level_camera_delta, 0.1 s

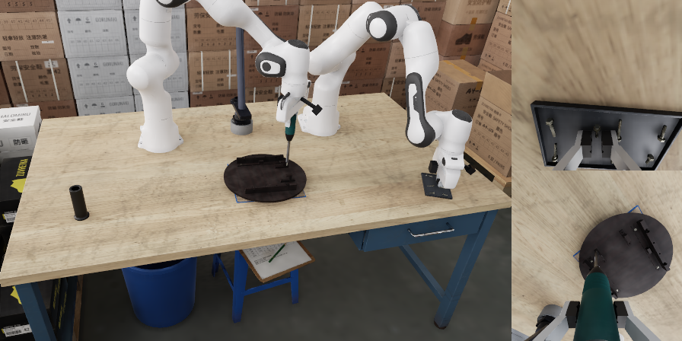R 157 738 1439, 0 100 0, -46 0 -89, 36. L 736 945 1379, 0 100 0, -11 0 -99, 10. Camera 961, 2 56 83, 100 -4 0

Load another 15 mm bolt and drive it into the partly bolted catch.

R501500501500500500490 L499501500
